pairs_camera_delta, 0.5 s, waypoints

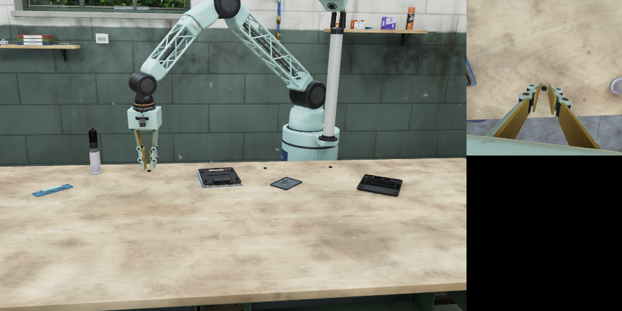R -356 35 1726, -1 93 37, -100 -4 7, 24. Base. Camera 580, 2 -96 -29

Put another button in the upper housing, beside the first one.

position x=+0 y=+12 z=+4 rotation rx=+0.5 ry=+0.3 rz=+0.0 | base forward=+0 left=+0 turn_left=+0.0
